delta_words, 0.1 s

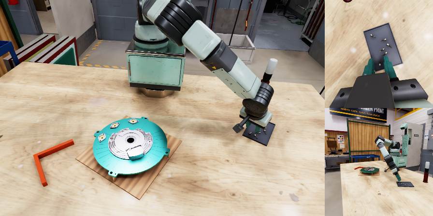R 377 552 590, 34 87 36, 73 0 -69, 29. Camera 600, 2 62 78, 100 -3 0

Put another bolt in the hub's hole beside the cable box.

R left 2 down 4 near 2 tipaway 4 tipright 3 close 16
